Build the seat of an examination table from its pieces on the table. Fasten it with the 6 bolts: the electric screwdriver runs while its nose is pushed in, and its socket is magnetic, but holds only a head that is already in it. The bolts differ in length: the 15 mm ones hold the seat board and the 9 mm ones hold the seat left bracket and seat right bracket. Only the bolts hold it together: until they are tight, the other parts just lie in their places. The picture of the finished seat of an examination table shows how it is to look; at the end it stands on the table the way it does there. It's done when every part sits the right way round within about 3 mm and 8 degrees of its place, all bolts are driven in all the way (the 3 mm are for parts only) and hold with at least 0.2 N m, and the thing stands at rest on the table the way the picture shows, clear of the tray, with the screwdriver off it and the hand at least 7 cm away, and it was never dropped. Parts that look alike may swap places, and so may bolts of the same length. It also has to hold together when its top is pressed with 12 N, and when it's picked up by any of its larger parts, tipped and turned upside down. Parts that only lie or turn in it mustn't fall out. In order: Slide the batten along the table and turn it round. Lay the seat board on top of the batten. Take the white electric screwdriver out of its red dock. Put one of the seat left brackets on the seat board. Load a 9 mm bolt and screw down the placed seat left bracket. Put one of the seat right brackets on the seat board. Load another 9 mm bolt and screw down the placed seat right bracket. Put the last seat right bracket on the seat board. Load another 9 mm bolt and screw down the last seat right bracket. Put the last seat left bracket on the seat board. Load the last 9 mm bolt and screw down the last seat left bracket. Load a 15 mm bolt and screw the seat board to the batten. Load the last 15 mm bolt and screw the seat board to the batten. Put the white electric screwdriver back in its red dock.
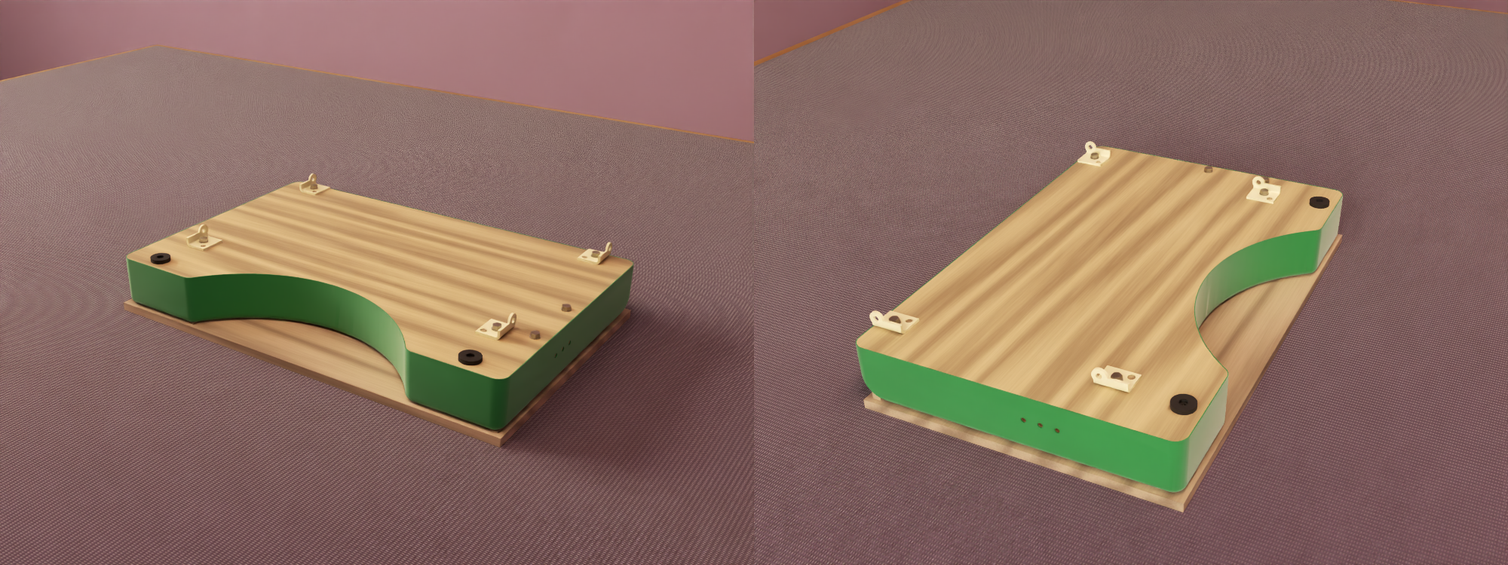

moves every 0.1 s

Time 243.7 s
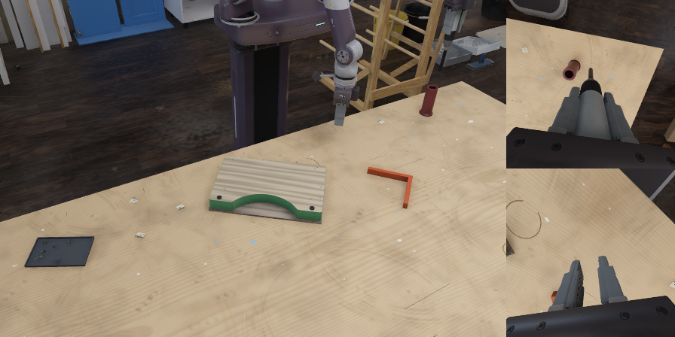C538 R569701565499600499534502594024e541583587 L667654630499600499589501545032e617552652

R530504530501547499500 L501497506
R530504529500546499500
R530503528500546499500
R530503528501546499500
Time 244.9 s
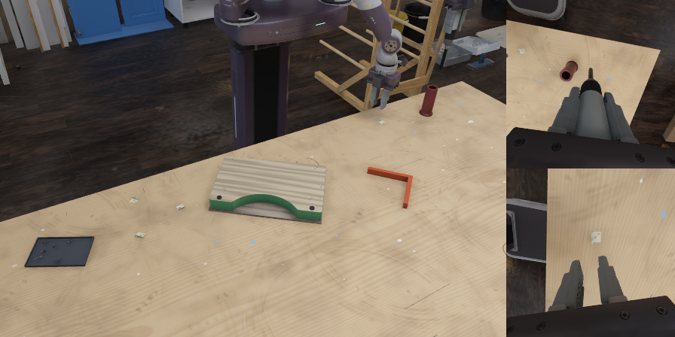C538 R608707599499600500570501429024e561600610 L667653631499600500589501545032e617552652

R502513502500510498500
R498510499500504499500
R498506499
R499502500
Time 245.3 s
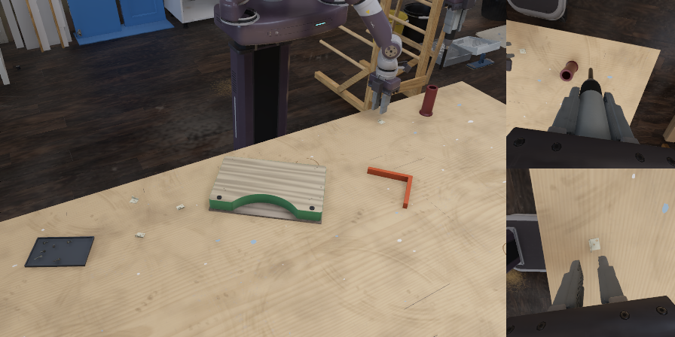C538 R609712599500600500562500422024e562604610 L667653631499600500589501545032e617552652

hold
hold
hold
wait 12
R499502500
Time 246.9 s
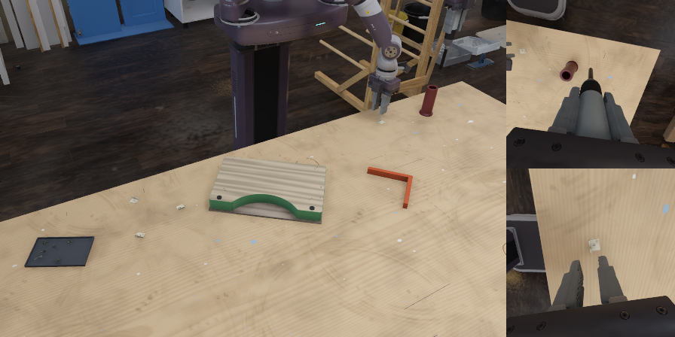C538 R609712599500600500563500422024e562604610 L667653631499600500589501545032e617552652

R499512499
R499520499
R499521499
R498517499
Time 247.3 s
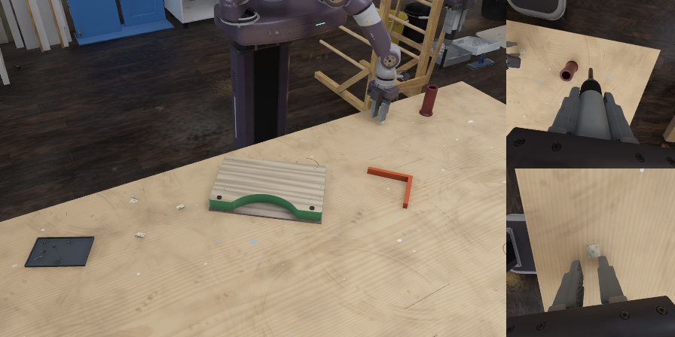C538 R609721599499600500563500422024e563611610 L667653631499600500589501545032e617552652

R498513500
R498507501
R499503501
hold
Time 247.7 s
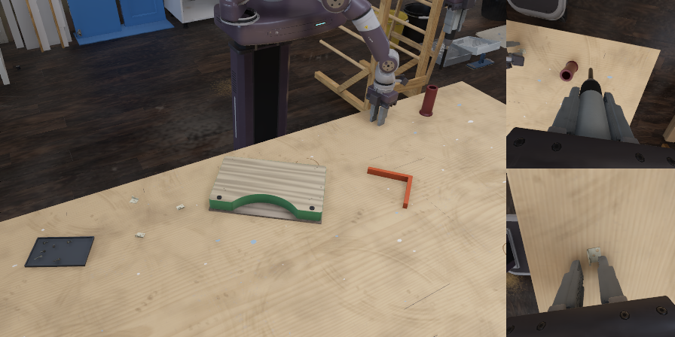C538 R609724599500600500563500422024e563615610 L667653631499600500589501545032e617552652

hold
R498499501500500499476
hold
hold
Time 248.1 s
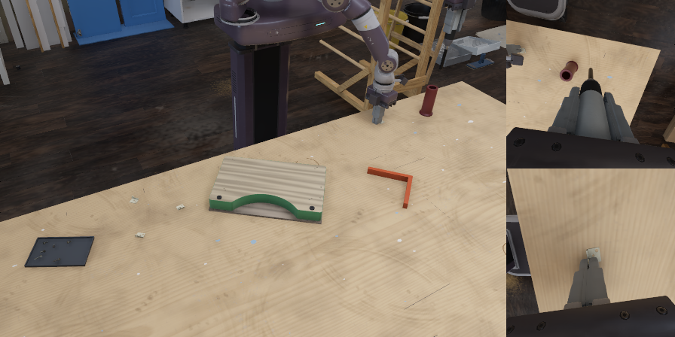C538 R608724599501600500563500422001e562614610 L667653631499600500589501545032e617552652

R499499500
hold
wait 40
R499497500
R499487500500498500500
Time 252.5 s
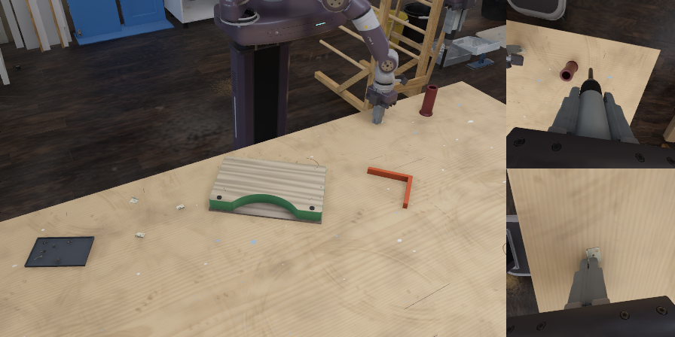C538 R609723599501600500563500422000e562614610 L667653631499600500589501545032e617552652

R499475500500493500500
R498466499500478500500
R496463497500463500500
R490469490500456501500
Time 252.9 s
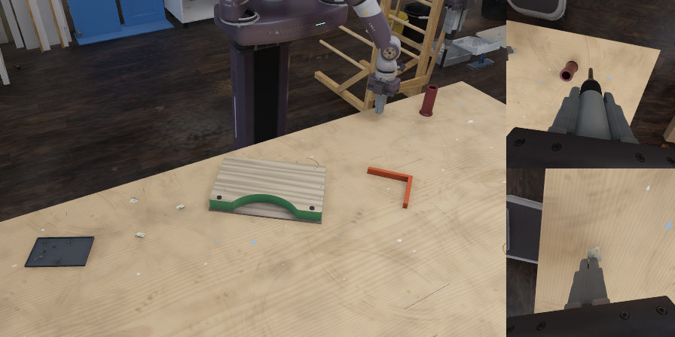C538 R608711598501600500584499445000e561602609 L667653631499600500589501545032e617552652

R484478482500453501500
R477486474500453501500
R471492468500453501500
R469496466500454500500
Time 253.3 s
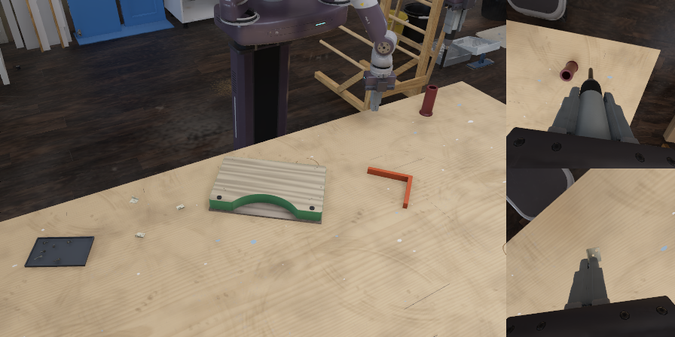C538 R599704588500600500599500512000e556593603 L667653631499600500589501545032e617552652

R469498466500454500500
R470499466499453501500
R471500467499454501500
R471499468500454500500
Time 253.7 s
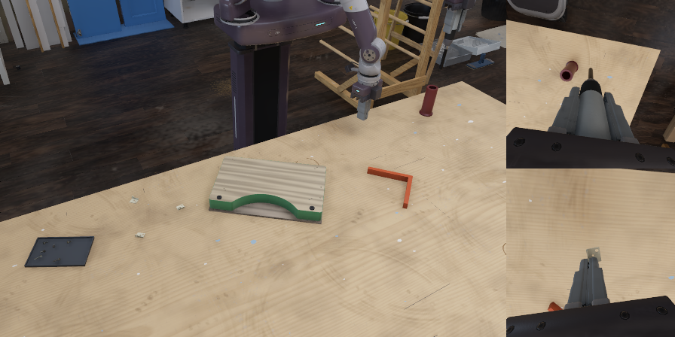C538 R587704573500600500569500573000e550590593 L667653631499600500589501545032e617552652

R472498468500453500500
R472497466499453500500
R471497465499454500500
R470497465499453501500
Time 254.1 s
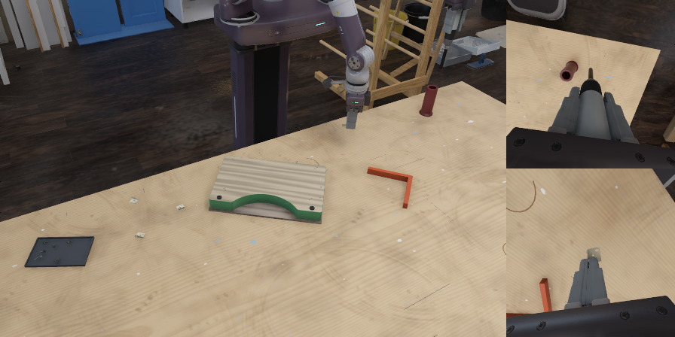C538 R575703559501600500506500600000e543589584 L667653631499600500589501545032e617552652

R470498466499453501500
R470497466499454500500
R470497466499454500500
R471496466499454500500
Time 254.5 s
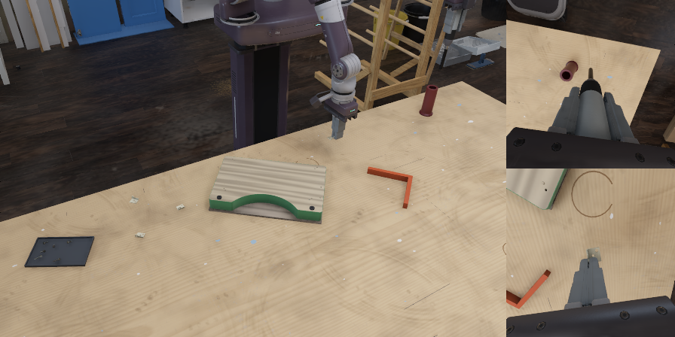C538 R562702544500600500440500580000e534589575 L667653631499600500589501545032e617552652

R472496467499455500500
R473496468499457501500
R476498472499462501500
R484502480499474500500
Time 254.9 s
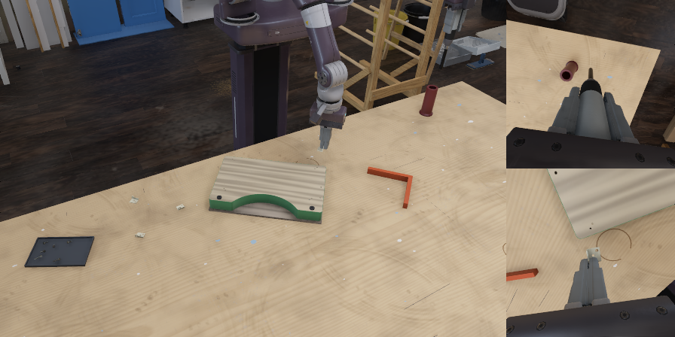C538 R551701530500600500404500528000e527590568 L667653631499600500589501545032e617552652

R492508492500487500500
R498508497
R499506500
R500502500
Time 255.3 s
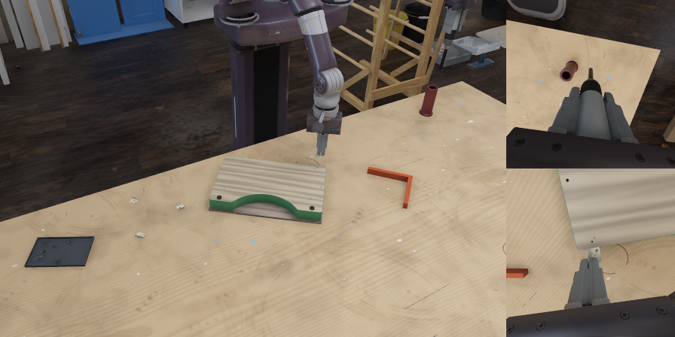C538 R549705528500600500401500517000e526593566 L667653631499600500589501545032e617552652

hold
hold
hold
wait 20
R498501500
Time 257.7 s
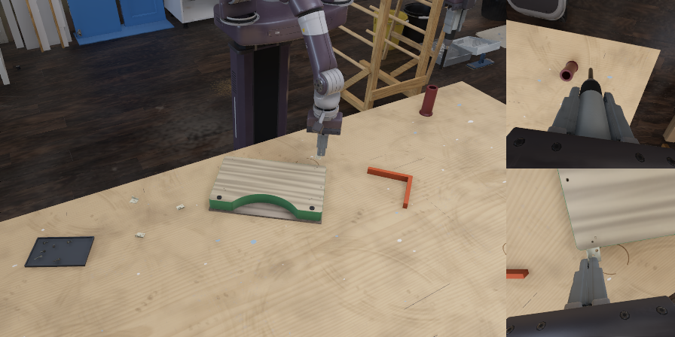C538 R549705528500600500401500517000e526594566 L667653631499600500589501545032e617552652

R498508498
R497515495
R498517495
R499514498
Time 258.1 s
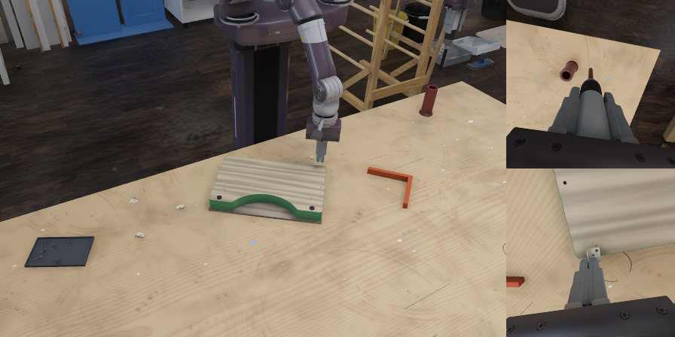C538 R549710526500600500401500517000e526599564 L667653631499600500589501545032e617552652

R499510500
R498506500499500500500
R499503500
R500503500
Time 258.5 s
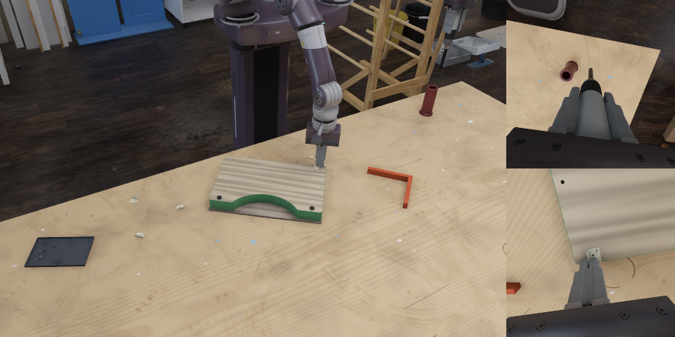C538 R549713526500600499402500517000e526602564 L667653631499600500589501545032e617552652

hold
R500502501
R499502501
R498502501
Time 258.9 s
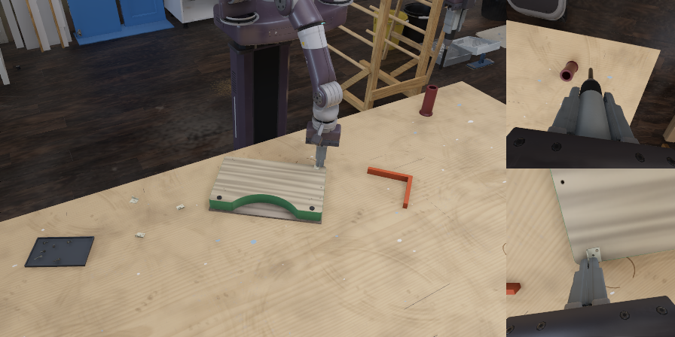C538 R549713526499600499402500518000e527602564 L667653631499600500589501545032e617552652

hold
hold
R498501501
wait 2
R499500501500500500514
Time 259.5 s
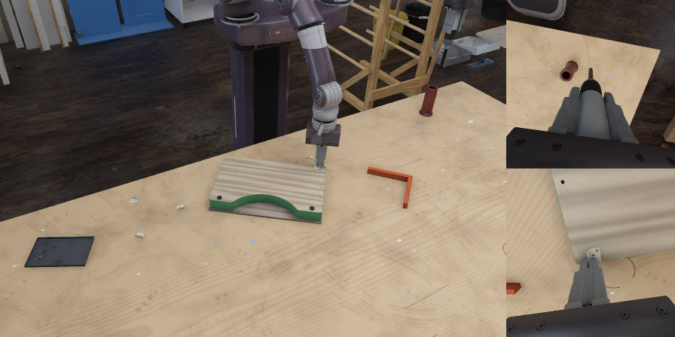C538 R549713526500600499402500517000e526602564 L667653631499600500589501545032e617552652

R499500501500500500512
R498501501
hold
hold
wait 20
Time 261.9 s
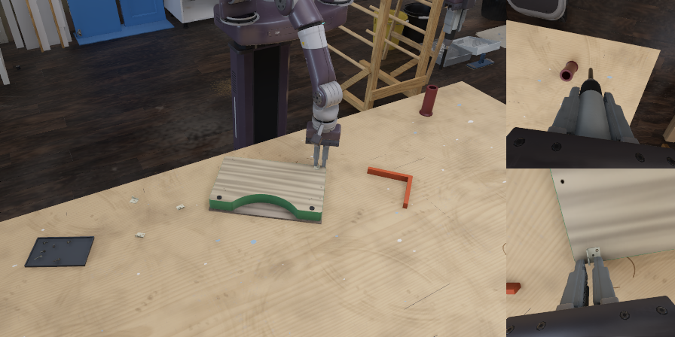C538 R549713526499600499402500518012e526602564 L667653631499600500589501545032e617552652

hold
hold
hold
hold
